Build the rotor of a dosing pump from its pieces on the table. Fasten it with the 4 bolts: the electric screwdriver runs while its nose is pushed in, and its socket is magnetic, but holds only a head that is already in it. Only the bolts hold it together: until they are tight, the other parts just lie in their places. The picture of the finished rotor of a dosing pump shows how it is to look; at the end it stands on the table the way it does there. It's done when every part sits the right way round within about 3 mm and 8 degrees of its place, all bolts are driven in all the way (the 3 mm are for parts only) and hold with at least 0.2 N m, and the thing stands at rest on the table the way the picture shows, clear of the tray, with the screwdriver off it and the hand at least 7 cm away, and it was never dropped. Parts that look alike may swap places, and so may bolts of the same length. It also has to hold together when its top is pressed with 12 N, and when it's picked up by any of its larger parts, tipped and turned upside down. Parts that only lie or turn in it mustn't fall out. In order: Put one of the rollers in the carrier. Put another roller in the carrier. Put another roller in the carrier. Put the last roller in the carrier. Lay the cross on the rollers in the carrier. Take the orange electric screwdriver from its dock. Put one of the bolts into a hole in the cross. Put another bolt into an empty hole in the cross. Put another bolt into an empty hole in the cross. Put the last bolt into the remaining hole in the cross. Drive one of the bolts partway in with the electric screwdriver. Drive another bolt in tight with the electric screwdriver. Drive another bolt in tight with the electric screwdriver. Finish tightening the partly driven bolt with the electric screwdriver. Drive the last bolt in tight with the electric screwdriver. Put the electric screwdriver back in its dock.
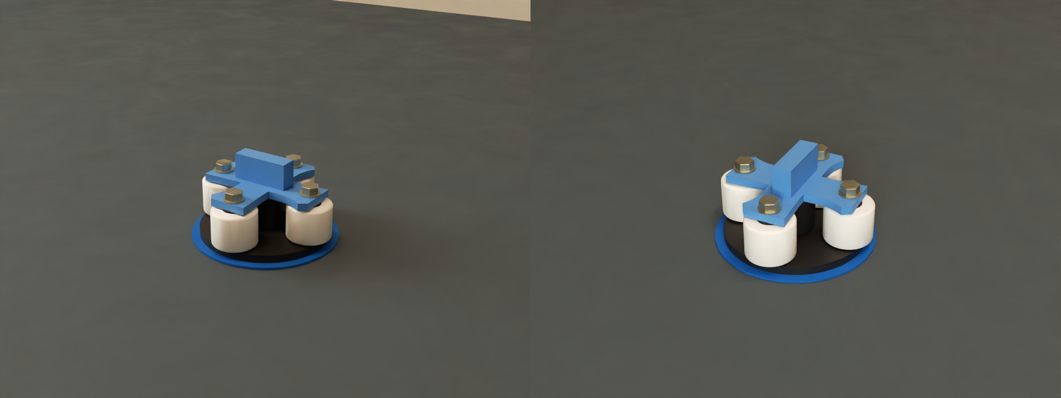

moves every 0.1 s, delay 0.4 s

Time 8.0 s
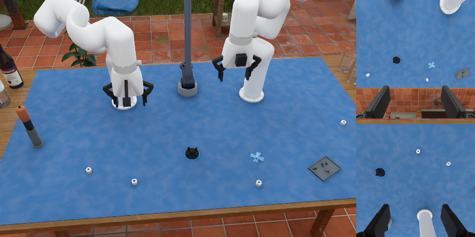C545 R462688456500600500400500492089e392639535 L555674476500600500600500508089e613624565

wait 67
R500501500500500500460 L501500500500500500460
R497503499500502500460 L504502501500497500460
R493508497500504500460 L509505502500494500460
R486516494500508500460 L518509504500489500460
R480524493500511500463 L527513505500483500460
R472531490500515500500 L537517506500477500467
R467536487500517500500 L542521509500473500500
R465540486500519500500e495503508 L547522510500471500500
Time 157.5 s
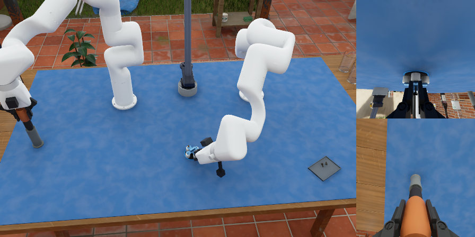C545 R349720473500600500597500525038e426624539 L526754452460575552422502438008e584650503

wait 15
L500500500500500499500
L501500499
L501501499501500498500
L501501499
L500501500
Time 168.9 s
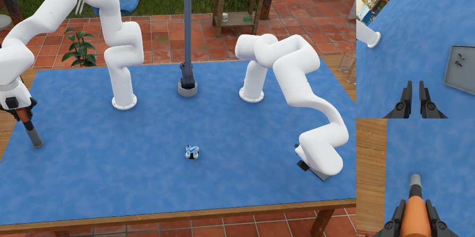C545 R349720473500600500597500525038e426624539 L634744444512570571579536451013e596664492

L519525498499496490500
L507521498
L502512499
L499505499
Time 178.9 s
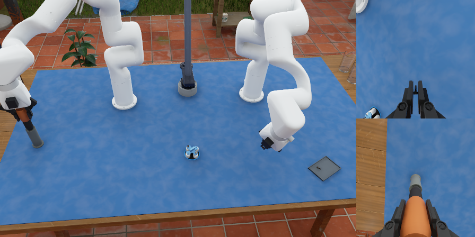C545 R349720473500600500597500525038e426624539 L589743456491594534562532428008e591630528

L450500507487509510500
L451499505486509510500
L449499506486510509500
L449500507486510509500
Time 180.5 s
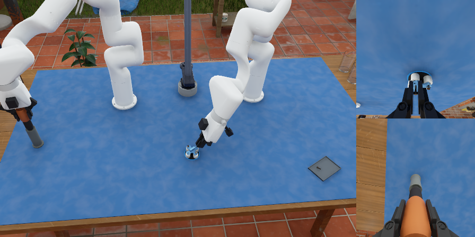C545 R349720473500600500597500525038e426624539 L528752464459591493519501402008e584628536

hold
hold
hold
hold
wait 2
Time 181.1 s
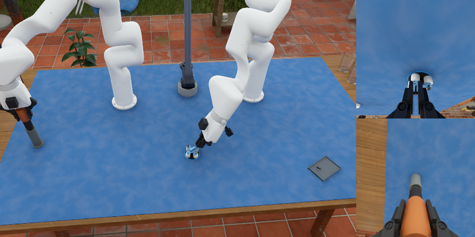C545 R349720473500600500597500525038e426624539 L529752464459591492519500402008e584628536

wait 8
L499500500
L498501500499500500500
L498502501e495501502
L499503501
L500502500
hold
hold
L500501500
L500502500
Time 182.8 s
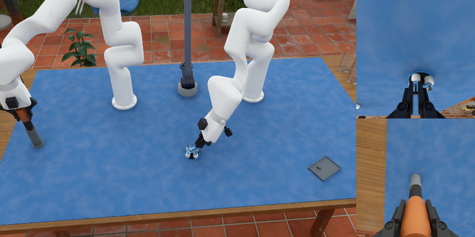C545 R349720473500600500597500525038e426624539 L528753464459591491519499402008e582629536

L500502500
L500501500
L500501500
L500502500
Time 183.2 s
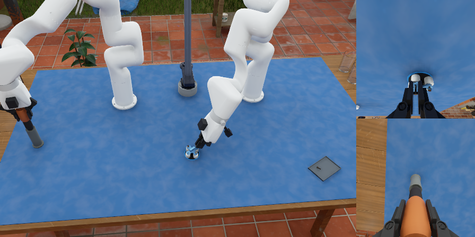C545 R349720473500600500597500525038e426624539 L528753464459591491519499402008e582629536

hold
L500501500
hold
hold
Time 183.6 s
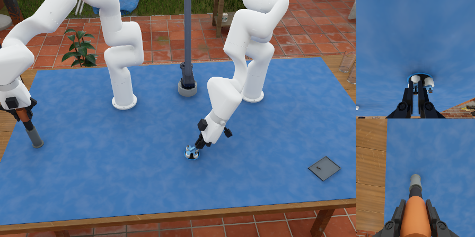C545 R349720473500600500597500525038e426624539 L528754464459591491519499402008e582629536

hold
hold
hold
hold
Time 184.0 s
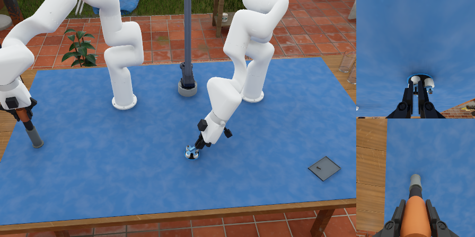C545 R349720473500600500597500525038e426624539 L528754464459591491519499402008e582629536

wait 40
L500500499500500500514
L500500499500500500505
hold
hold
L500499501
L501495501
L503487501
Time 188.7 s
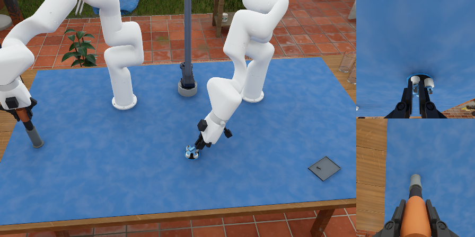C545 R349720473500600500597500525038e426624539 L528754464459591491519499402013e581629536

L507478501499500499500
L516474500499501495500
L533478497498502490500
L548486491497503486500
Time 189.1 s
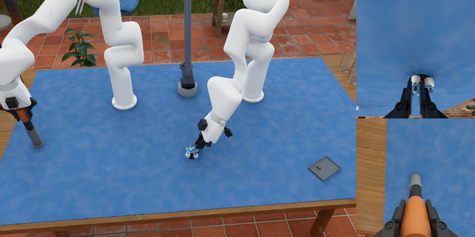C545 R349720473500600500597500525038e426624539 L528752464459591491519499402013e583628537

L555496490497505483500
L554500489498505483500
L554502487498505482500
L554501486498505482500
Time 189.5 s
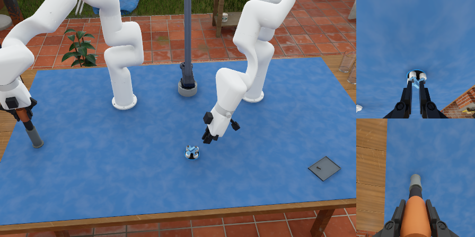C545 R349720473500600500597500525038e426624539 L541743463471595489516493402013e592625545

L553501488498505482500
L554501488498504482500
L554501487499505482500
L554501486499505481500
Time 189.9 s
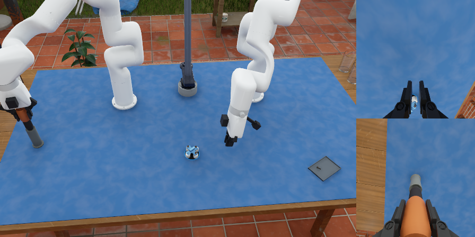C545 R349720473500600500597500525038e426624539 L563744458494599487506487401013e596624546

L555500487499505481500
L553501489500505482500
L556501488500504482500
L554501488500504482500
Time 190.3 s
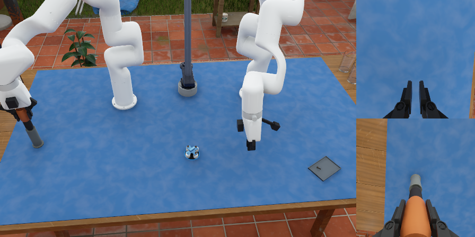C545 R349720473500600500597500525038e426624539 L586744453518597484496485401013e597624544

L555501489501504481500
L555501489501504481500
L555501488501504481500
L555502488501504482500e488510477
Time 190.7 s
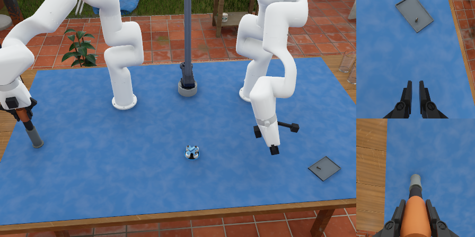C545 R349720473500600500597500525038e426624539 L608744448541590482486487402013e596625539

L554505488502504482500
L548512491502503484500
L533520493501502488500
L521525497500501493500
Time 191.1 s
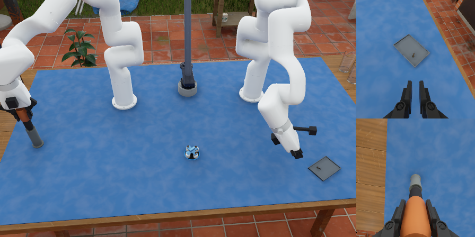C545 R349720473500600500597500525038e426624539 L631745443562576481478493403013e594628531

L507522498500501497500
L501514500
L497507499
hold
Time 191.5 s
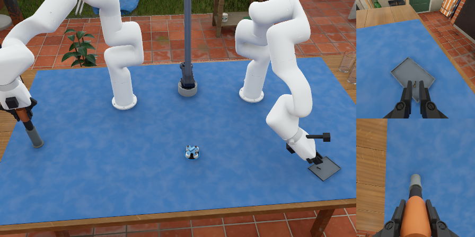C545 R349720473500600500597500525038e426624539 L646751441573565481475500403013e588635519

hold
hold
hold
hold
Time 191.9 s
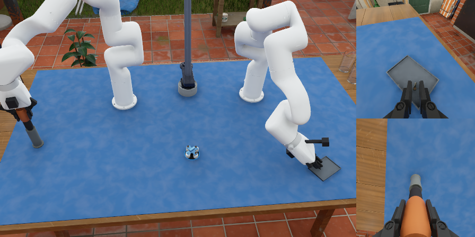C545 R349720473500600500597500525038e426624539 L647755440574564481475500403013e586638516

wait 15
L501500500500501500500
L501501500500502500500
L502502501500504500500
L502503500500506500500
L504504500500507500500
L504504499500507500500
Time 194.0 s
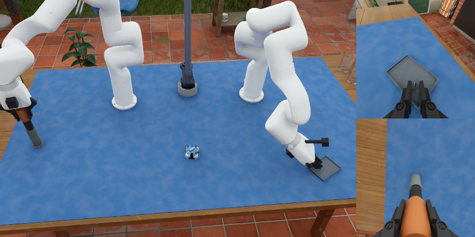C545 R349720473500600500597500525038e426624539 L647755440574565480473500404013e586638516

L505504500500507500500
L504503500500506500500
L503503501500504500500
L501502500
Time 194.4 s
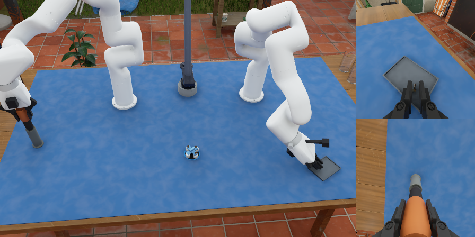C545 R349720473500600500597500525038e426624539 L648757440572564473465500406013e586638515

L500502500500501500500
hold
hold
L499501499500500500486
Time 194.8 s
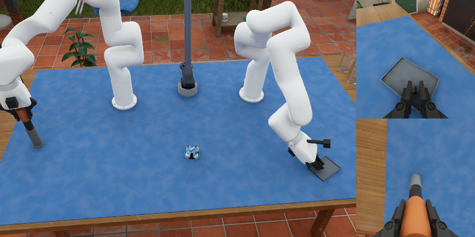C545 R349720473500600500597500525038e426624539 L649758440570564469459500409013e587639515

hold
L500500500
hold
hold
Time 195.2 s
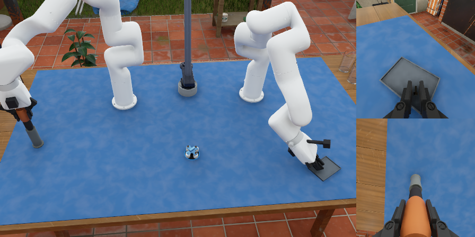C545 R349720473500600500597500525038e426624539 L649758440570564468459500409013e587639514

hold
hold
hold
hold
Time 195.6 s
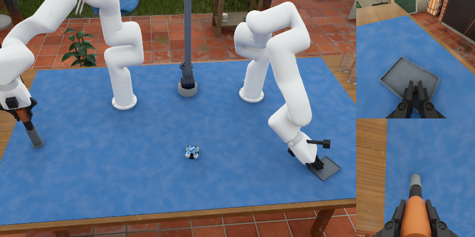C545 R349720473500600500597500525038e426624539 L649758440570564468459500409008e587639514

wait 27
L500499500
L499495500
L499489500
L498478500501501500500
L494471501503502500500
L479469501509505499500
L462475504516509498500
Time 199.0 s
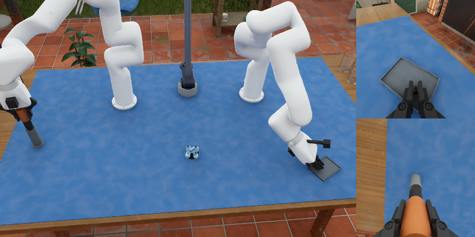C545 R349720473500600500597500525038e426624539 L649757440570564468458500409008e587637516

L449483504520512498500
L445491506522513499500
L444497505523514499500
L445500505523515499500
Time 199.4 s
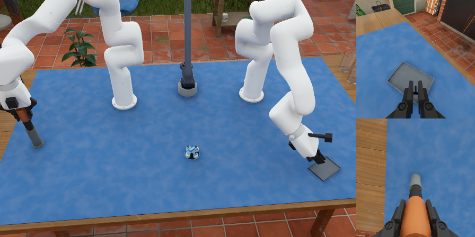C545 R349720473500600500597500525038e426624539 L643746441568567470453508412008e592630528

L444501505523515500500
L445501506522515501500
L444501505521516501500
L446501505521516502500
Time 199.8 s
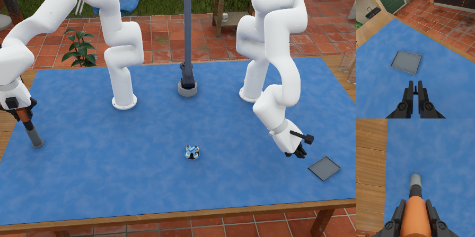C545 R349720473500600500597500525038e426624539 L625742443565573478440531426008e592628533

L446501504521517502500
L446500503521517503500
L446500503521517503500
L446500503520517504500
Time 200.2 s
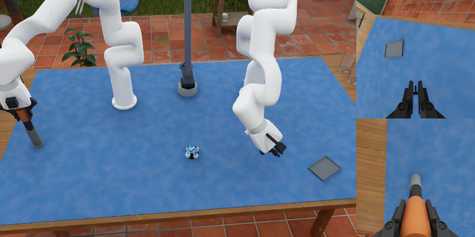C545 R349720473500600500597500525038e426624539 L599743445560579488425551458008e586629532

L446501503520517505500
L445502504520518506500
L447500504519517506500
L444499505519518506500
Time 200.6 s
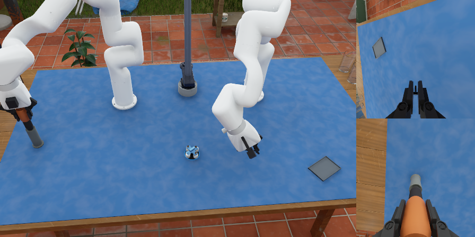C545 R349720473500600500597500525038e426624539 L577743447555584499417555493008e580633528

L444498505518518507500e480519485
L447500505518518508500
L448500505518517508500
L447501505518518509500
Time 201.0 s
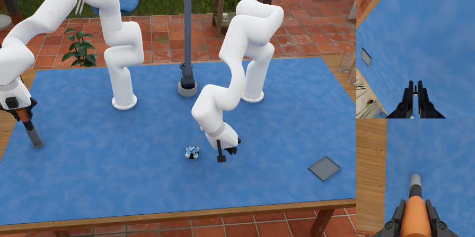C545 R349720473500600500597500525038e426624539 L554743449549587509415544529008e573639522

L447505506517518509500
L453510505514516509500
L467519504510511506500
L479523502506506504500
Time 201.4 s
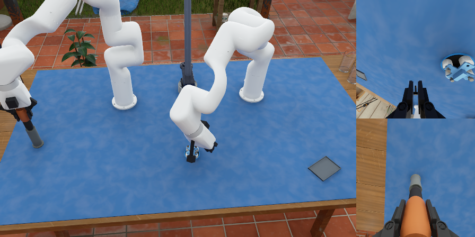C545 R349720473500600500597500525038e426624539 L531742451543588520423524560008e565648515

L491521502503503502500
L497513501
L500506499
hold
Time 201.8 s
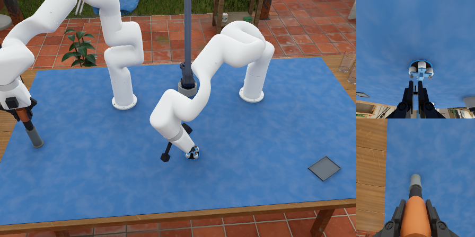C545 R349720473500600500597500525038e426624539 L514748453538588528436504577008e559661509

hold
L500499500
hold
hold
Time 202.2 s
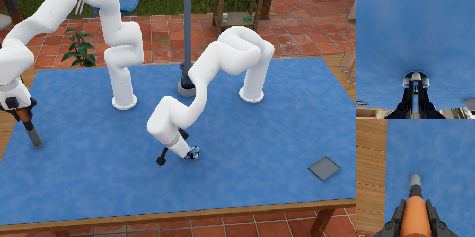C545 R349720473500600500597500525038e426624539 L513753453537588529437501578008e558662508

hold
hold
hold
hold
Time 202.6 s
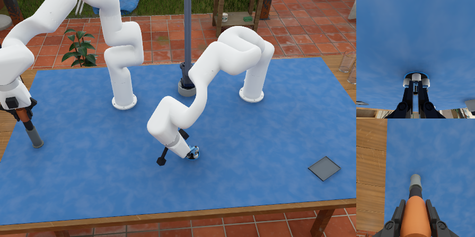C545 R349720473500600500597500525038e426624539 L513753453537588528437502578008e558662508

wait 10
L499501500
L499501500501499501500
L499502500
hold
hold
hold
L500501500
hold
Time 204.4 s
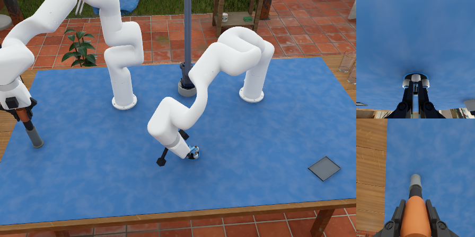C545 R349720473500600500597500525038e426624539 L513753453536588530436500577008e559663508

L500502500
hold
L500502500
hold
L501502501
L500502501
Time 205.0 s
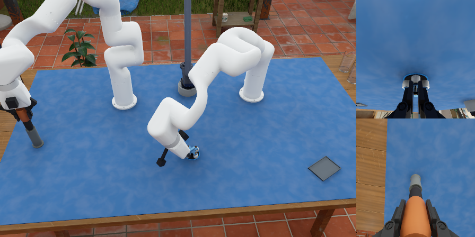C545 R349720473500600500597500525038e426624539 L513754453536588530436500577008e558663508

hold
hold
hold
hold
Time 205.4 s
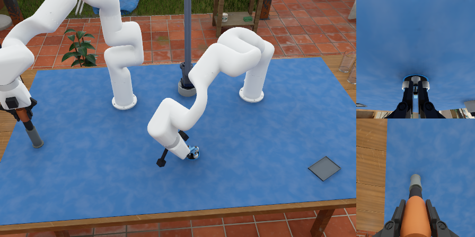C545 R349720473500600500597500525038e426624539 L513754453536588530436500577008e558663508

hold
hold
hold
hold
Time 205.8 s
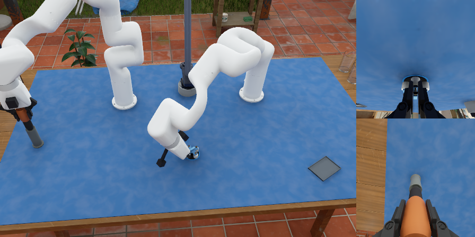C545 R349720473500600500597500525038e426624539 L513755453536588530436500577008e558663508

hold
hold
hold
hold
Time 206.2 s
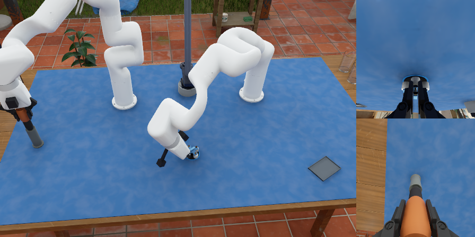C545 R349720473500600500597500525038e426624539 L513755453536588529436500577008e558663508

hold
hold
hold
hold
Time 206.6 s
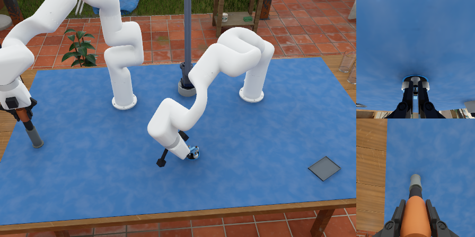C545 R349720473500600500597500525038e426624539 L513755453536588529436500577008e558663508

hold
hold
hold
hold
hold
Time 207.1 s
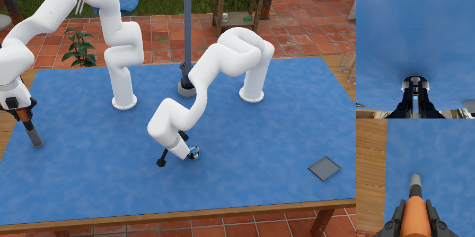C545 R349720473500600500597500525038e426624539 L513755453536588530436500577008e558663508

hold
hold
hold
hold
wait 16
